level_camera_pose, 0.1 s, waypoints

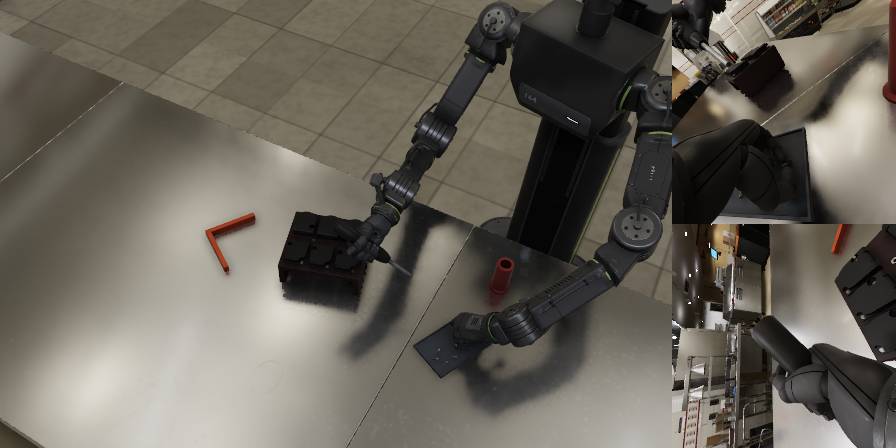R 47 1101 842, -6 -24 -97, -75 65 -12, 0, tips 30 55 85, 17 30 60, 5 28 60, -8 25 56, -18 24 53. L 293 1326 790, 6 99 11, 87 0 -49, 2, tips 15 -28 90, 15 -51 92, 5 -36 62, -8 -34 55, -18 -32 50. Base. Camera 1326, 0 76 65, 100 0 0
R512775460494476403425565488000t500500500i500500500m500500500r500500500l500500500 L573831447506599511587500451002t500500500i500500500m500500500r500500500l500500500 B500500500

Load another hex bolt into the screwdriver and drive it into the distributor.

Rt498505497i502507486m499509489r499512487l498510484 L574832448506599511587500451003t500501500l500500499 B500501499
